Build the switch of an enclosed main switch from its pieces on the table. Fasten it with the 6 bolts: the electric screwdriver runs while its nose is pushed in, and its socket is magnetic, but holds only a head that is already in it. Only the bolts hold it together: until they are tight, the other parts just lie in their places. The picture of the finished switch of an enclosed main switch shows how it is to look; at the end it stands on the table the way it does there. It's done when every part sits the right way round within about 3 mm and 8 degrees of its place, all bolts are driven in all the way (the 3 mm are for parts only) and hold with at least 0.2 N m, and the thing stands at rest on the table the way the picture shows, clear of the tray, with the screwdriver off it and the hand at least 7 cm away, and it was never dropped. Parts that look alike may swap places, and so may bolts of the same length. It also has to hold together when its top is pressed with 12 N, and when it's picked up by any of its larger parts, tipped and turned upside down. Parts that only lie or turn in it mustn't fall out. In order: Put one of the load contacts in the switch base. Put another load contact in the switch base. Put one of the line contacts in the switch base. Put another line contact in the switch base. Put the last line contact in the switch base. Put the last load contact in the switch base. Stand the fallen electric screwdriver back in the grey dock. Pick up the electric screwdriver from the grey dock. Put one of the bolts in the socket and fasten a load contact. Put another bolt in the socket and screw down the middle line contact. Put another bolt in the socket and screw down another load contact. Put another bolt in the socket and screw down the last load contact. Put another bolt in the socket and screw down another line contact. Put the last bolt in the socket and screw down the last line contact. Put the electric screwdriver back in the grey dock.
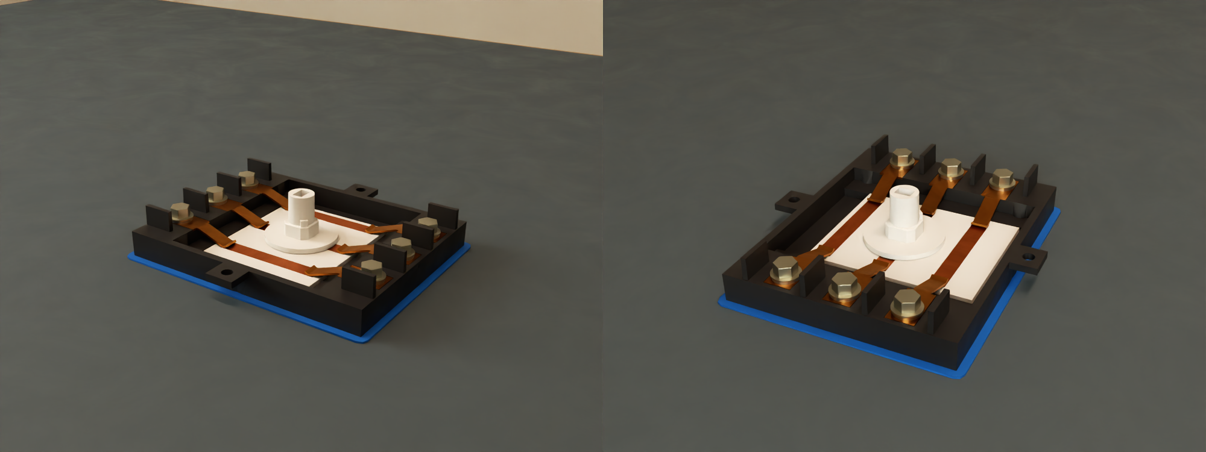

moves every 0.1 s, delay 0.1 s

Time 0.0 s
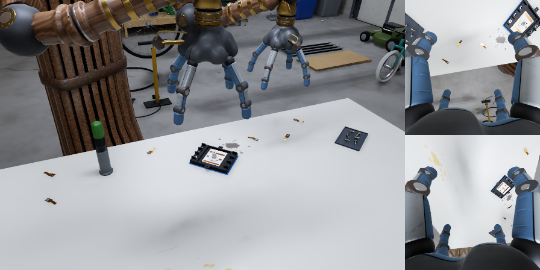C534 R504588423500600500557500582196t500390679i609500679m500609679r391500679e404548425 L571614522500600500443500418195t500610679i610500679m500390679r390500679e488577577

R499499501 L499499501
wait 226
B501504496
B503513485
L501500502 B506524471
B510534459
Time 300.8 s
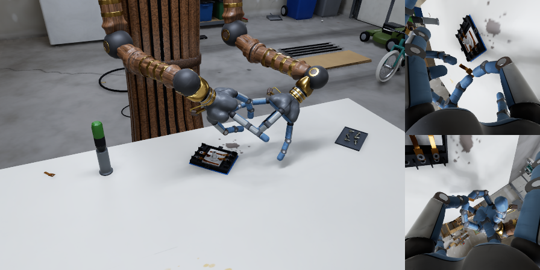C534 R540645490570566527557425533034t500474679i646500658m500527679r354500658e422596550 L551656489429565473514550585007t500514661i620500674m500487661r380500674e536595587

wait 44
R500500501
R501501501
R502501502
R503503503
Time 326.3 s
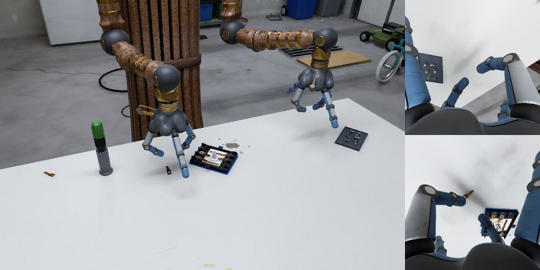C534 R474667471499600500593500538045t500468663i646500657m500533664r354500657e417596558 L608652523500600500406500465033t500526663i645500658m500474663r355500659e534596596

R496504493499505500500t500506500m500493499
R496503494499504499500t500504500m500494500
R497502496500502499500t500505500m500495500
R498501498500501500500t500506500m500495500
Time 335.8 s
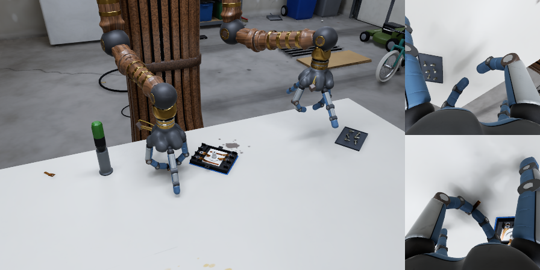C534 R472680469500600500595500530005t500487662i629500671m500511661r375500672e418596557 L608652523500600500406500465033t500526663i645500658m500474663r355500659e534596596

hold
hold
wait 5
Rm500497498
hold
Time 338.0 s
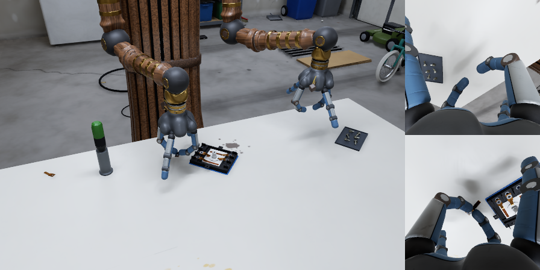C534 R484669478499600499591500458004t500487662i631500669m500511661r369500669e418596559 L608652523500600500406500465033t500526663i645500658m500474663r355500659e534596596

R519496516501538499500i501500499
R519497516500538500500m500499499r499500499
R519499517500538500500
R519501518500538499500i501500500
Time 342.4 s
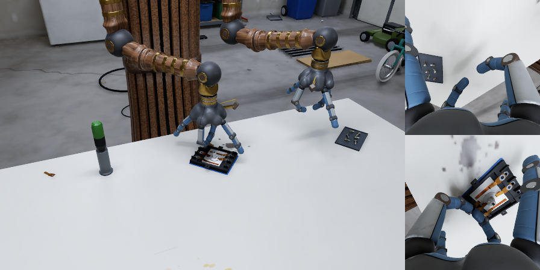C534 R508674496500600501458501409004t500488662i633500668m500511662r368500668e422596556 L608652523500600500406500465033t500526663i645500658m500474663r355500659e534596596

R499510500
R499509500500501500500
R499507500
R499505501500501499500
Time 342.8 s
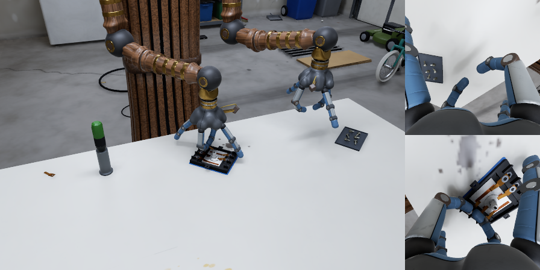C534 R508678496499600500457500410004t500488662i633500668m500511662r368500668e422596555 L608652523500600500406500465033t500526663i645500658m500474663r355500659e534596596

R500503501
R499503501m500498498
R499502500
R499501500
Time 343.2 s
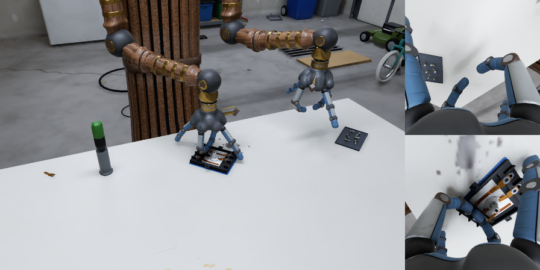C534 R508680497500600500456500410004t500488662i633500668m500511662r368500668e422596555 L608652523500600500406500465033t500526663i645500658m500474663r355500659e534596596

Rt500501500m500499500
R499500501t500499500m500501500
hold
Rt500499500m500499500
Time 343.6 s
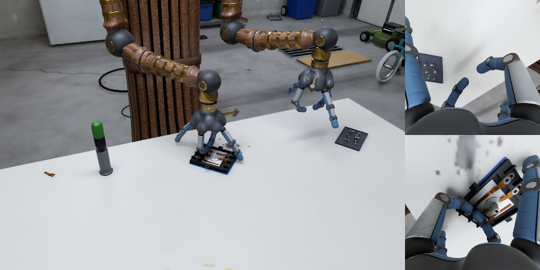C534 R508680496500600500456500410005t500487662i633500668m500512662r368500668e422596555 L608652523500600500406500465033t500526663i645500658m500474663r355500659e534596596

Rm500501500
R498499500
Rt500499500m500502500
R499499500m500501500
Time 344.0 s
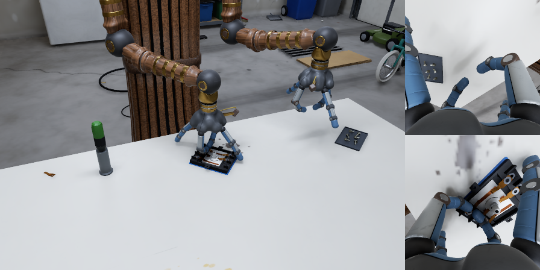C534 R508680496500600500456500410006t500487662i633500668m500512662r368500668e422596555 L608652523500600500406500465033t500526663i645500658m500474663r355500659e534596596

Rt500497500m500503500
hold
hold
Ri502500499r498500499
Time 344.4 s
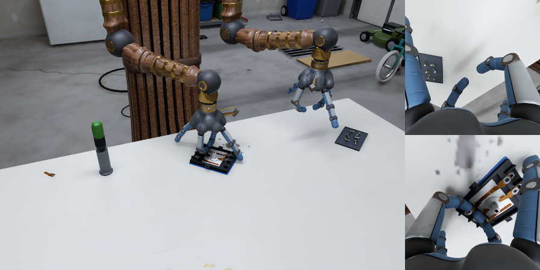C534 R508680496500600500456500410011t500484662i633500668m500515662r368500668e422596555 L608652523500600500406500465033t500526663i645500658m500474663r355500659e534596596

Rt500499500i504500497m500502501r496500497
R499498500
R499494501i505500496r495500496
R499491501t500499500i507500494r492500495
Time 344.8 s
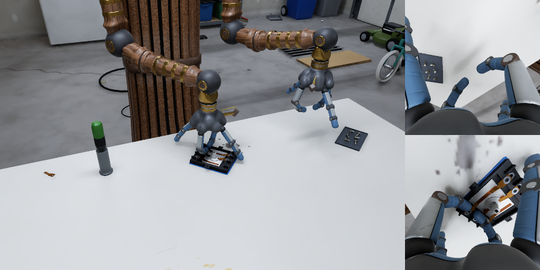C534 R508680496500600500456500410014t500483662i636500666m500517662r365500666e422596555 L608652523500600500406500465033t500526663i645500658m500474663r355500659e534596596

R498485501t500495500i508500494m500506500r493500495
R498478501t500498500i506500495m500503500r493500495
R499477500t500495500i504500496m500506500
R499478500500500501500t500494501i502500498m500507501
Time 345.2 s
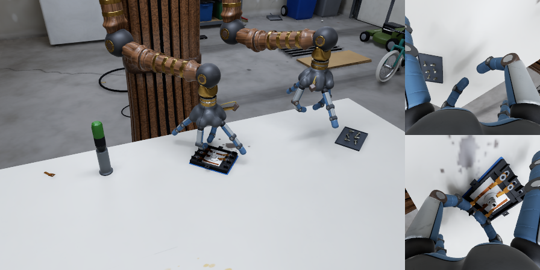C534 R507672496501600500456500410021t500480662i644500659m500520662r356500659e422596556 L608652523500600500406500465033t500526663i645500658m500474663r355500659e534596596

R499484500r499500499
Rt500496500
hold
hold
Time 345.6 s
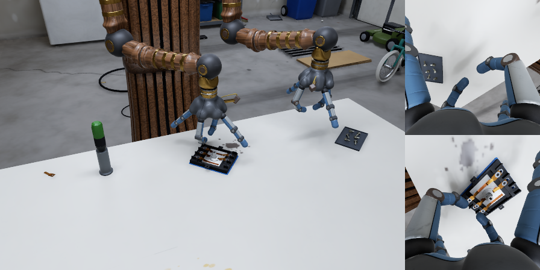C534 R508667496500600500456500410033t500474663i646500657m500527663r354500658e422596556 L608652523500600500406500465033t500526663i645500658m500474663r355500659e534596596

R499499501
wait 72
Lt500505504m500495504
Lt500523514m500476515
Lt500549519m500450519
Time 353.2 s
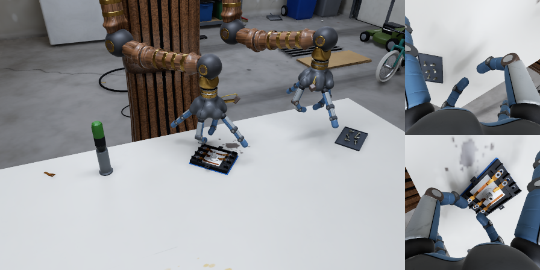C534 R508667496500600500456500410034t500473663i646500657m500527663r354500658e422596556 L608652523500600500406500465038t500529665i645500658m500472665r355500659e534596596

Lt500569513m500430513
Lt500557503m500438502
Lt500537496
Lm500483496
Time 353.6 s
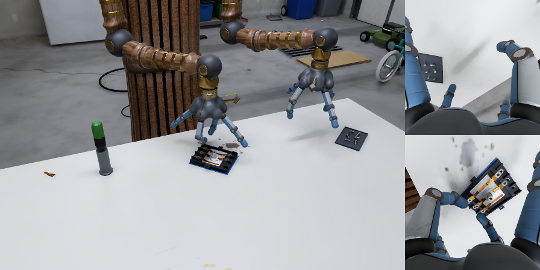C534 R508667496500600500456500410034t500473663i646500657m500527663r354500658e422596556 L608652523500600500406500465180t500600681i645500658m500400682r355500659e534596596

hold
Lt500502500
Lt500501500
hold
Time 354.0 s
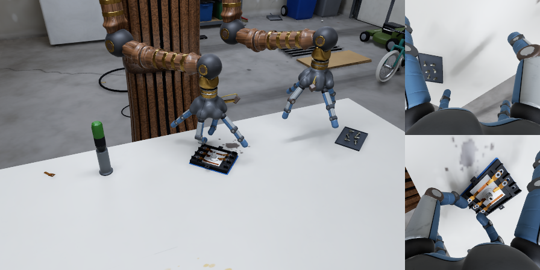C534 R508667496500600500456500410034t500473663i646500657m500527663r354500658e422596556 L608652523500600500406500465195t500610679i645500658m500391679r355500659e534596596

hold
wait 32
R499496500 Lt500494500m500505500
R499490501 Lt500488500m500511500
R499480501 Lt500488500m500512500
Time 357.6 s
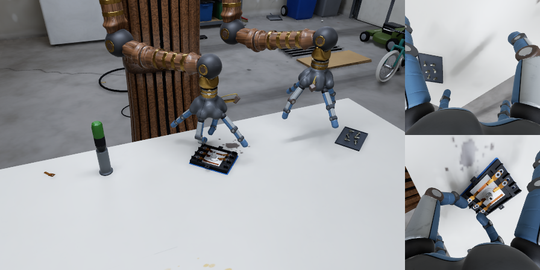C534 R508666496500600500456500410034t500473663i646500658m500527663r354500658e422596556 L608652523500600500406500465194t500607679i645500658m500393679r355500659e534596596

R499471500 Lt500491500m500511500
R499462499 Lt500494500m500511500
R498454500 Lt500495500m500511500
R496452499 Lt500495500m500511500
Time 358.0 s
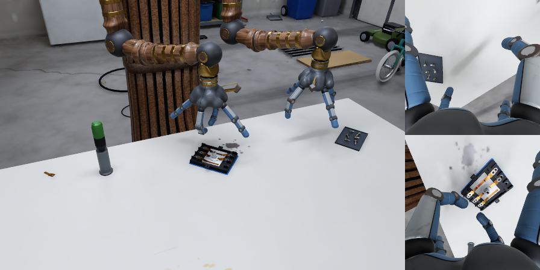C534 R508651496500600500456500410034t500473663i646500658m500527663r354500658e422596555 L608652523500600500406500465166t500594679i645500658m500408679r355500659e534596596

R494454498 Lt500493500m500511500
R494466498 Lt500492500m500511500
R496485499 Lt500492500m500511500
R498497500 Lt500492500m500511500
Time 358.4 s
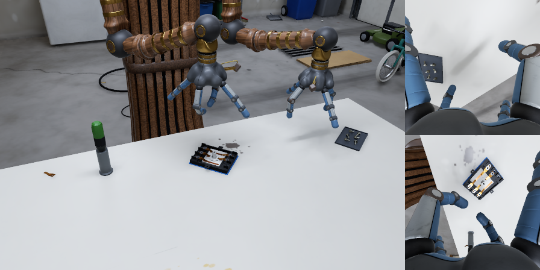C534 R506634495500600500456500410034t500473663i646500658m500527663r354500658e424596552 L608652523500600500406500465145t500586679i645500658m500421679r355500659e534596596

Lt500492500m500512500
Lt500492500m500512500
Lt500492500m500512500
Lt500492500m500512500
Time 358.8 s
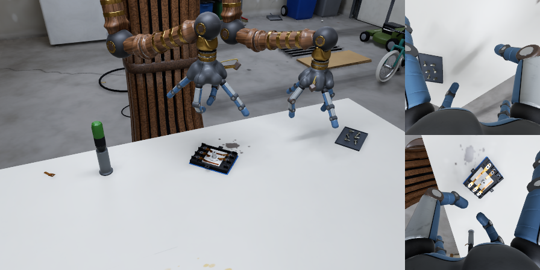C534 R506634495500600500456500410034t500473663i646500658m500527663r354500658e424596552 L608652523500600500406500465121t500576679i645500658m500435679r355500659e534596596

Lt500491500m500512500
Lt500489500m500513500
Re498500496 Lt500488500m500513500
Lt500488500m500513500
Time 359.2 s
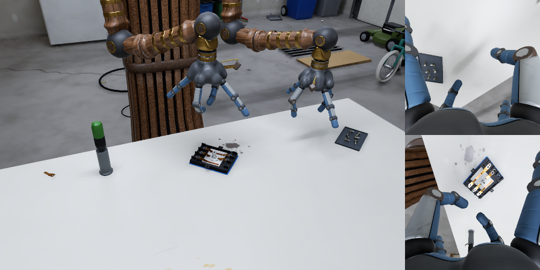C534 R506634495500600500456500410034t500473663i646500658m500527663r354500658e424596552 L608652523500600500406500465095t500564679i645500658m500449679r355500659e534596596

Lt500487500m500513500
Lt500487500m500513500
Lt500487500m500513500
Re498500495 Lt500487500m500508500
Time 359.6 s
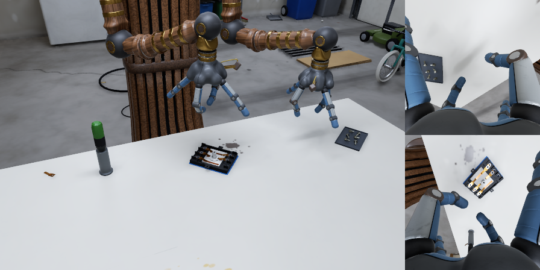C534 R506634495500600500456500410034t500473663i646500658m500527663r354500658e424596551 L608652523500600500406500465064t500548679i645500658m500464680r355500659e534596596

Lt500487499m500507499
Lt500487499
Re497499494 Lt500496500m500503499
Lt500495498i497500502m500513495r501500500
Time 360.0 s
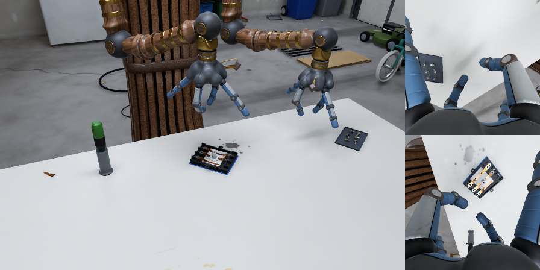C534 R506634495500600500456500410034t500473663i646500658m500527663r354500658e423596550 L608652523500600500406500465041t500532678i645500658m500472679r355500659e534596596

Re496500493 Lt500487493i493500506m500524488r504500503
Lt500480489i492500506m500531481r507500506
Re495499491 Lt500484492i492500506m500521487r507500505
Re493499488 Lt500494497i492500506m500506496r506500504
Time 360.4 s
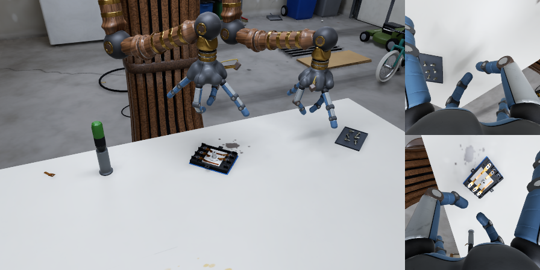C534 R506634495500600500456500410034t500473663i646500658m500527663r354500658e422596548 L608652523500600500406500465000t500517670i639500663m500497665r363500666e534596596

Re493499487 Lt500502502i492500505m500494505r505500504
Re492499485 Lt500512509i509500493m500474515r488500491
Re490498482 Lt500510508r488500490
Re489497480 Lt500507505i511500492r488500490
